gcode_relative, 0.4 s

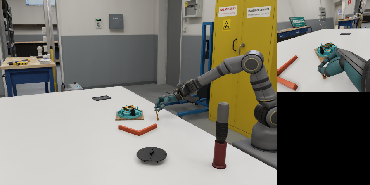R 479 -315 61, 72 32 -62, 38 -93 -4, 0, tips 13 32 104, 14 46 105, 6 38 54. Base. Camera 1068 773 448, -40 -89 -23, -91 41 -1

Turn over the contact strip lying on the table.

G91 G1 X-8.6 Y-3.8 Z-4.8
